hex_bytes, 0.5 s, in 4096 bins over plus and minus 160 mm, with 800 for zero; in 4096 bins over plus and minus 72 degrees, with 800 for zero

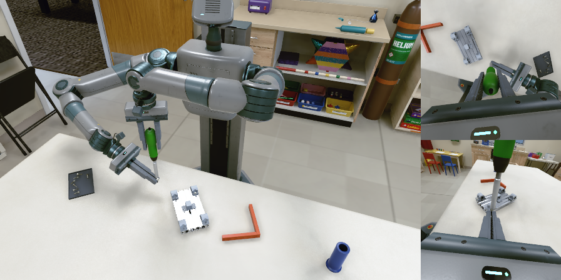R -209 817 769, 81 45 -38, -42 1 -91, 3. L -197 638 763, 0 100 0, -100 0 -9, 36. Base. Camera 889, 0 63 78, 100 -1 0

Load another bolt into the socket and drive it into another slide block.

7F87F78158039E0802FFF800800800800800800CB0800800800
